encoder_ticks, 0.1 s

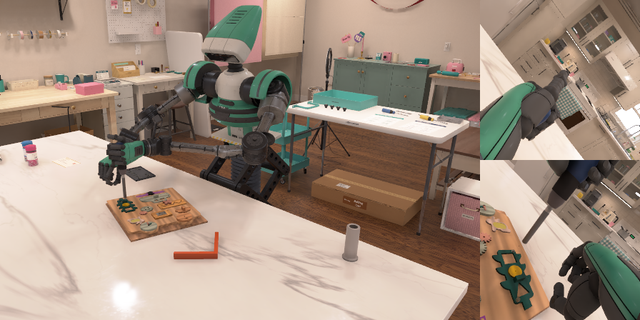R joints 55 34 -57 89 31 -40 29, 647 -67 79, 31 16 -94, 84 41 35, 3, tips 17 34 106, 18 60 108, 6 43 74, -10 40 66, -22 39 59. L joints 63 25 -69 87 147 44 0, 697 -15 260, 66 -75 4, -75 -66 -1, 0, tips 66 -95 79, 21 -39 76, 5 -38 75, -11 -33 71, -28 -42 73. Torso joints 230. Base. Camera 1405 1267 713, -70 -63 -34, -68 74 2
2674,2430,1395,3056,2406,1592,2373,3,17,34,106,18,60,108,6,43,74,-10,40,66,-22,39,59,2766,2328,1265,3037,3724,2552,2043,0,66,-95,79,21,-39,76,5,-38,75,-11,-33,71,-28,-42,73,230,0,0,2048

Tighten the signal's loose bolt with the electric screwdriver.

2659,2486,1406,3105,2431,1595,2366,3,17,34,106,18,61,108,6,43,74,-10,40,66,-22,39,59,2770,2324,1240,3079,3738,2540,2030,0,64,-95,80,21,-40,71,6,-39,69,-11,-35,65,-29,-42,72,229,0,0,2048
